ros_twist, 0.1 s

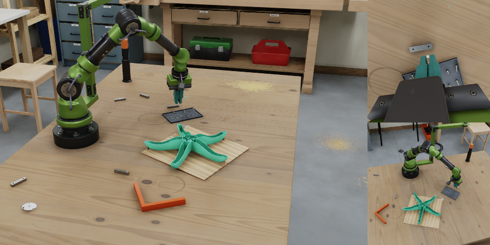R 304 354 46, -12 21 -97, 86 51 0, 6. Camera 788 -1380 809, -23 87 -44, 97 25 -1

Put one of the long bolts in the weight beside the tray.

twist: {linear: {x: -0.008, y: 0.021, z: 0.003}, angular: {x: 0.62, y: 0.38, z: 0.00}}
gripper: {position: 0.000}
